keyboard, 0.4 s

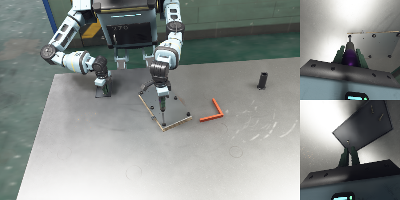R -357 1253 1337, -1 100 0, 38 0 93, 9. L -23 1082 1057, 0 100 0, -19 0 98, 34. Base. Camera 1287, -5 71 70, 100 8 0

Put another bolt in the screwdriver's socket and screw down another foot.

L> f4 s1 x34
